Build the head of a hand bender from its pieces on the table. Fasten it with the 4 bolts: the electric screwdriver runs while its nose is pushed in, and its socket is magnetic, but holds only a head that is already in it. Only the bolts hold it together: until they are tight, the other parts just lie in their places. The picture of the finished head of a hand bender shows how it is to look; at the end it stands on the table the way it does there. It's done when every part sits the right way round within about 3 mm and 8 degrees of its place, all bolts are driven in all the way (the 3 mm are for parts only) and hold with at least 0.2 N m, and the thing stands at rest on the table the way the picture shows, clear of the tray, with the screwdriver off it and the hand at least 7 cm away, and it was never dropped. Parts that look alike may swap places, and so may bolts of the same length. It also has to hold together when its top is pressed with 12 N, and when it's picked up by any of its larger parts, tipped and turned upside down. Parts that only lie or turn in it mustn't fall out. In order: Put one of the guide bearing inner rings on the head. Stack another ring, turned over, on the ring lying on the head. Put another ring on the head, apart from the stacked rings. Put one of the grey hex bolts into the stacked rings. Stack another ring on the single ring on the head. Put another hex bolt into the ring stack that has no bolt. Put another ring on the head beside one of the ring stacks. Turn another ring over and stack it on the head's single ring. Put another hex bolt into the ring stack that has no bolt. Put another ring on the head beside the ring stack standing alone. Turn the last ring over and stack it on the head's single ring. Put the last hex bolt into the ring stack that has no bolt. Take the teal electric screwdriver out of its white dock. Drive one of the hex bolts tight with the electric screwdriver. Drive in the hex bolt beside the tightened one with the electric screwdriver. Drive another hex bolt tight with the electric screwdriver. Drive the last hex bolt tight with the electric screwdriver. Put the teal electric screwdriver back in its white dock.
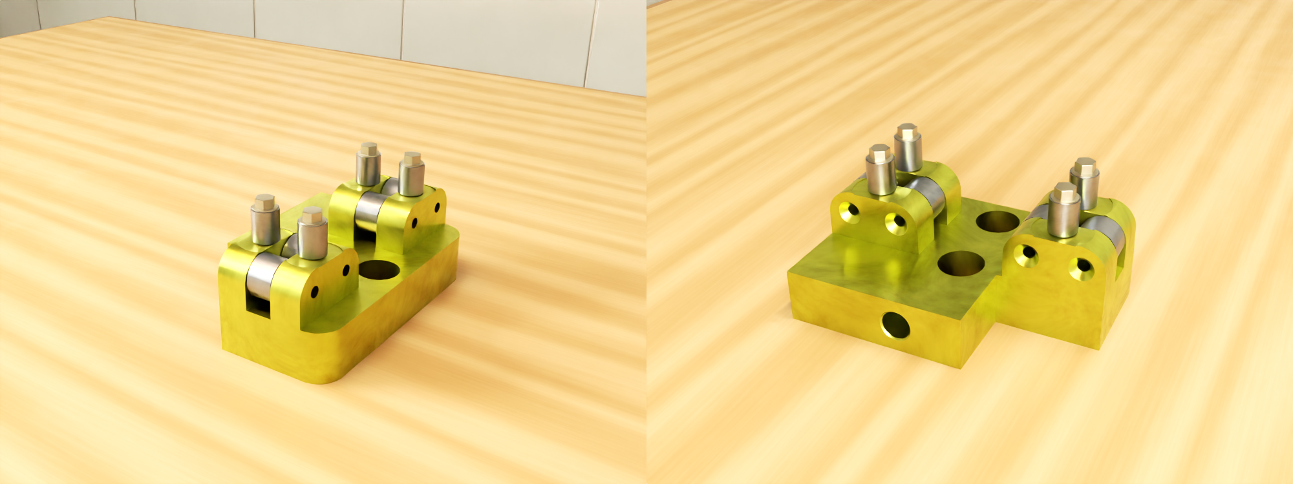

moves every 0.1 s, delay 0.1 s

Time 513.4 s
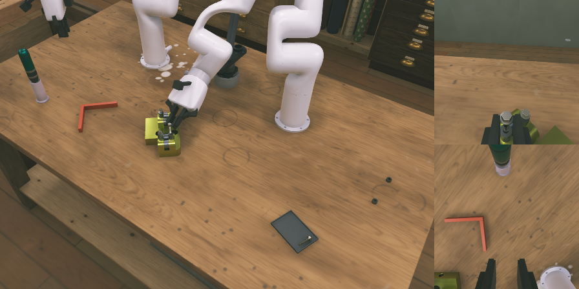C546 R374673543500600501488499599023e438606628 L469714473454545423414498551014e559610542

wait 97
L500501500
hold
L500501500
L500502501
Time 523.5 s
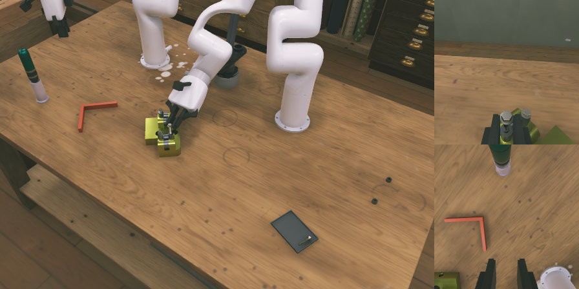C546 R374673543500600501488499599023e438606628 L469715473454545423414498551014e559611542

hold
L500502500
hold
L500502500
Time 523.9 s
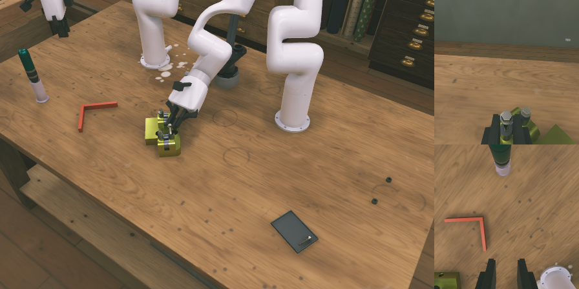C546 R374673543500600501488499599023e438606628 L469715473454545423414498551014e558611542

L499502501
L499503500
L499503500
L500503500
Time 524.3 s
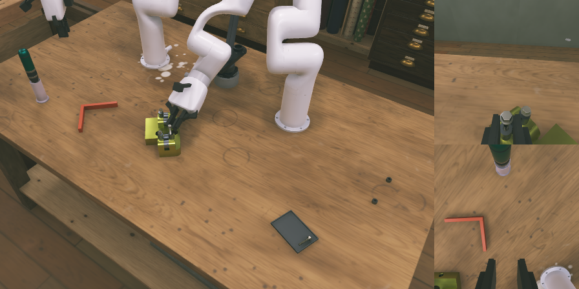C546 R374673543500600501488499599023e438606628 L469716474454545423414498551014e557611542

L499503501
L500503500
L500503500
L500503499
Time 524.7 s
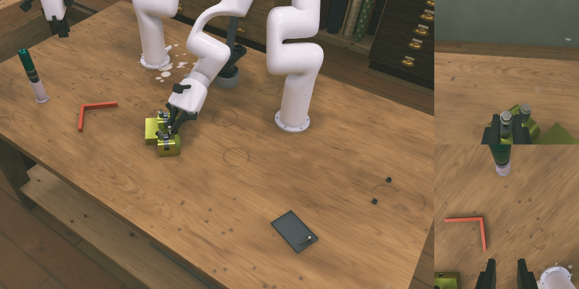C546 R374673543500600501488499599023e438606628 L468718474454545423414498551014e556612543

L500503500
L500503499
L501503500
L501503500
